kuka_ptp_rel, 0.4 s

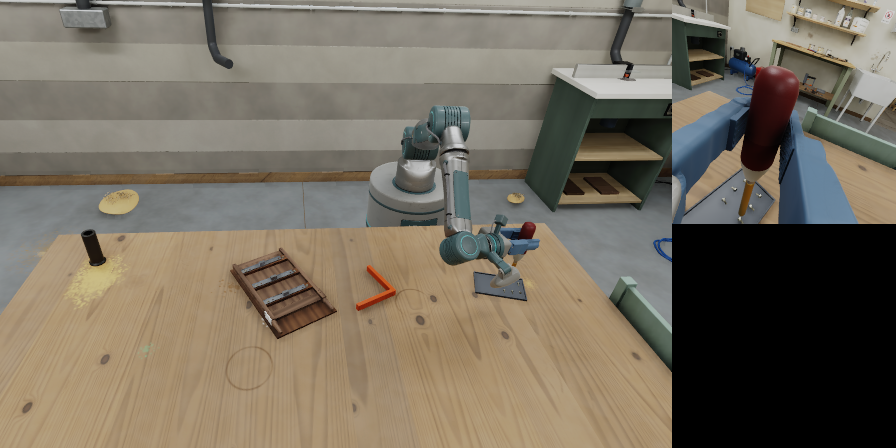R joints 8 53 74 68 101 50, 639 140 954, -23 96 -17, 97 23 -2, 32. Torso joints 55. Base. Camera 1516 -536 1654, -82 13 -56, 13 99 3

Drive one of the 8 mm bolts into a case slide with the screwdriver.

PTP_REL {A1 0.43, A2 1.21, A3 0.05, A4 0.34, A5 0.82, A6 -2.19}
GRIP(23.4)
